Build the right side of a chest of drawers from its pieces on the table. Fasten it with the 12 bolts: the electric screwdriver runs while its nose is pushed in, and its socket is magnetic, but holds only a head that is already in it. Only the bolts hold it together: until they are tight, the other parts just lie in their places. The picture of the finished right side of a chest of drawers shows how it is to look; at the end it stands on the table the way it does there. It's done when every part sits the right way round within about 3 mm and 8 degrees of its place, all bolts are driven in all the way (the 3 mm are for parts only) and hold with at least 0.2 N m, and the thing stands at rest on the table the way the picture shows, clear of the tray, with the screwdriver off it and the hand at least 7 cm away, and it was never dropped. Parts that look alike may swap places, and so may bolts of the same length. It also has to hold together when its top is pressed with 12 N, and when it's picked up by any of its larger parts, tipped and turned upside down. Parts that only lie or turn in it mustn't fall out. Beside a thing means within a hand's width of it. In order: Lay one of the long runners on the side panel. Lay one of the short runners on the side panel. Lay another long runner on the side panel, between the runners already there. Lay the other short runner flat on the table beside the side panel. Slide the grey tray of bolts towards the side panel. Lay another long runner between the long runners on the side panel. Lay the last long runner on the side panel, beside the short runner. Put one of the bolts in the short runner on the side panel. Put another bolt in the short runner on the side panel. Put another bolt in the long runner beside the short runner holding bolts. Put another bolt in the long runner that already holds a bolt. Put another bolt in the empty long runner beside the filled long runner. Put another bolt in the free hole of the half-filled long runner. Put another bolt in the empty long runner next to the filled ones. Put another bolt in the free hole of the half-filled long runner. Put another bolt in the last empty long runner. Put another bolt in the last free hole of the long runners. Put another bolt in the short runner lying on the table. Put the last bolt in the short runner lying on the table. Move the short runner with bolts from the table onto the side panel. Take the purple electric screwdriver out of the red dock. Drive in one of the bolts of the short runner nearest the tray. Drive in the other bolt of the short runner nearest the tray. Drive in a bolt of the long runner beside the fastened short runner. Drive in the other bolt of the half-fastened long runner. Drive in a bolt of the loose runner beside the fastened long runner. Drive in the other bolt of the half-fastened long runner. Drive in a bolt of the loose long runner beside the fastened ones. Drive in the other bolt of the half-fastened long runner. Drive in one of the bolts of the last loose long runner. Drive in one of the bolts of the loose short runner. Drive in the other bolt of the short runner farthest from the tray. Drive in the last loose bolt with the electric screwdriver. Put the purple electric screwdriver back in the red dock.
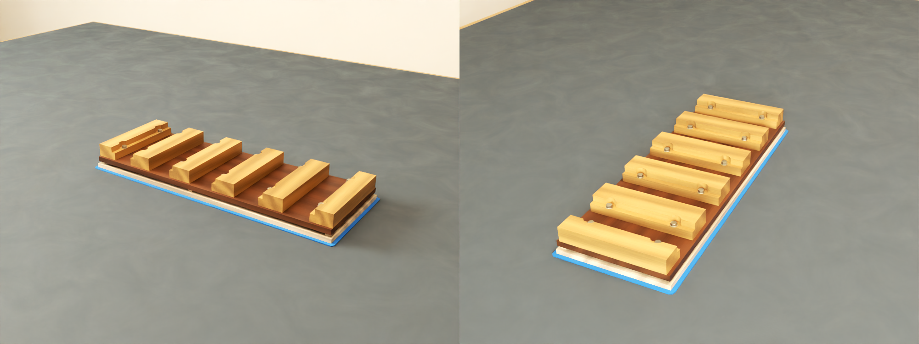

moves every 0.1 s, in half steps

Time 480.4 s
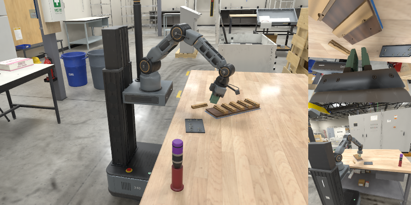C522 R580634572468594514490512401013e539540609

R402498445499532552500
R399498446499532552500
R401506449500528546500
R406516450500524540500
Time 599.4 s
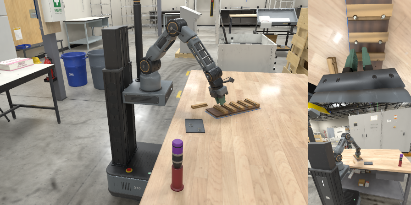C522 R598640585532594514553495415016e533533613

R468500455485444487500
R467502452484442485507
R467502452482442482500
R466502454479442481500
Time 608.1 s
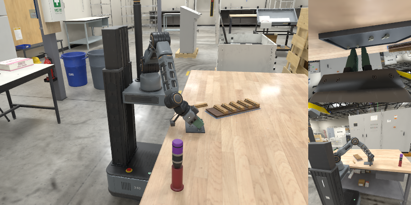C522 R558646528571570501499500600013e508547582

R499510502
hold
R500502500
hold
R500500500500500500487
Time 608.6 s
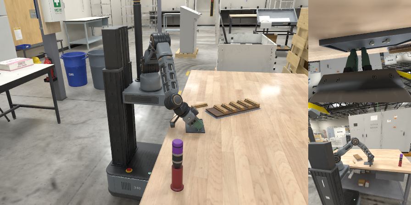C522 R558648529571570501499500600013e509548581

hold
hold
hold
hold
hold
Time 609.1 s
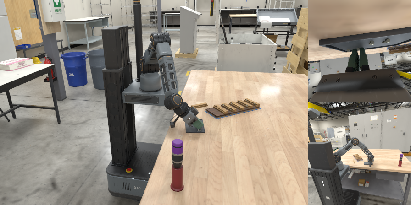C522 R558648529571570501499500600006e509548581

hold
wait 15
R500496500
R500488500
R501484502
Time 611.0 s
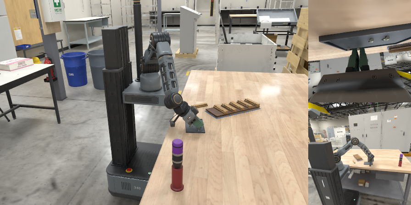C522 R558646529571570501499500600006e508547582

R501484502502502501500
R505486506506506502500
R507484511511516504500
R513484521518528503500
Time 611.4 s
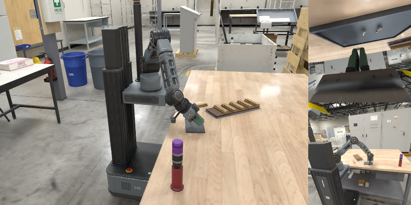C522 R559643530570571499507494600006e509544584

R516488530525538506500
R520492537531546507500
R523494541536550507500
R523496541537552507500
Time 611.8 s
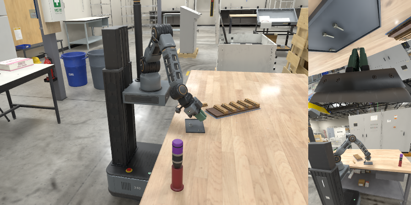C522 R563642538565575493540473588006e512538590

R523496541537554507500
R523496542537554509500
R523496542537554509500
R523498542537554507500
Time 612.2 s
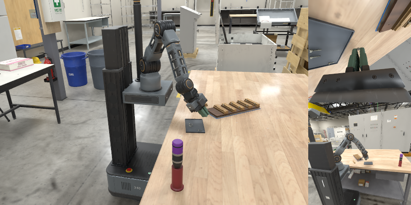C522 R568641547557581490571457556006e515534597

R523498542537554507500
R523496542536554507500
R523498542536552507500
R523498542536552507500
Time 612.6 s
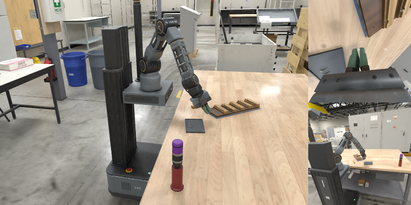C522 R573640556550586492586452513006e518531603

R521498542537552507500
R521496542535552509500
R520496544535552509500
R522496544536552507500
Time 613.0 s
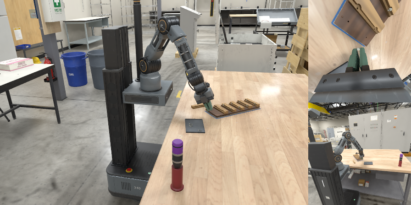C522 R577640565542591497586459469006e521529608

R522494544537554507500
R522494544537554507500
R524496545537554507500
R524498545537554507500
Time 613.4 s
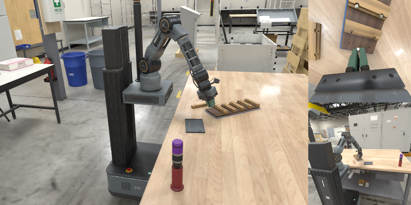C522 R582639574538592506568477430006e524529611

R524498543537554507500
R521500540532548506500
R517504532525538506500
R512508522520526504500
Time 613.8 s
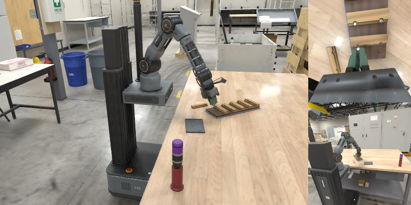C522 R586639582537592514543497410006e526529612

R507510512512516502500
R503508505
hold
R500500500500502500500
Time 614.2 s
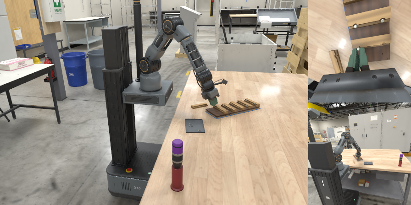C522 R587641583537591516539500408006e527530612

hold
hold
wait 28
R500504500
R500510500500498500500
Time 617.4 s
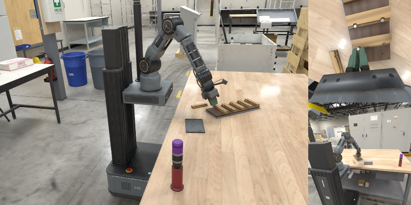C522 R587641583538591515538500407006e527530612

R500516500
R500516500
R500512500
R500508500
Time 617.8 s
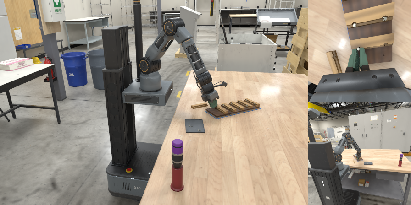C522 R587644583537591516539500408006e529532610

R500506500
R499504502
hold
R498502499
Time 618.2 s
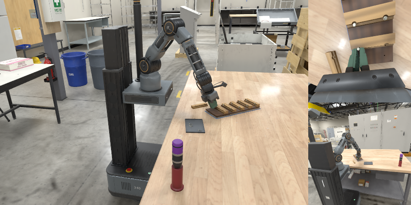C522 R587645583538591516538500408006e529532610

hold
R501502498
R502500499
R502500501
